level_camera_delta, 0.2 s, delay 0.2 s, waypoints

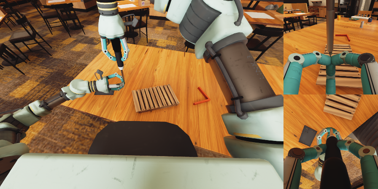R -105 241 380, -2 100 -2, -2 -2 -100, 22, tips 0 -17 146, 23 9 146, -13 9 146. L -98 403 379, 95 10 29, 30 -50 -81, 0, tips 0 8 132, 6 -4 132, -7 -4 132. Base. Camera 599, 0 81 58, 100 0 0

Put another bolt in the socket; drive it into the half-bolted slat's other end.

R500498500500501500485t502517490i470487482m523489486 L499497500t500497498i496503497m503503497 B500500500
